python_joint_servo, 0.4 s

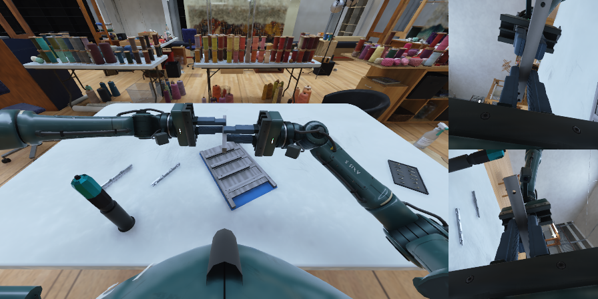R joints 38 37 -36 112 -58 48 -145, 420 -9 268, 1 100 2, 0 -2 100, 14. L joints 100 46 -115 103 28 39 149, 457 8 268, 0 -100 0, 0 0 -100, 13. Torso joints 317. Base. Head 0 42. Camera 113 0 492, 74 0 -67, 0 -100 0
right.servo_j([0.665, 0.651, -0.627, 1.955, -1.018, 0.833, -2.529])
right.gripper.move(0.014)
left.servo_j([1.751, 0.795, -2.011, 1.793, 0.494, 0.685, 2.600])
left.gripper.move(0.013)
torso.move(0.317)
base.move(0.000, 0.000, 0.000)
head.move(0.001, 0.732)

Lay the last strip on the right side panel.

right.gripper.move(0.000)
left.gripper.move(0.034)
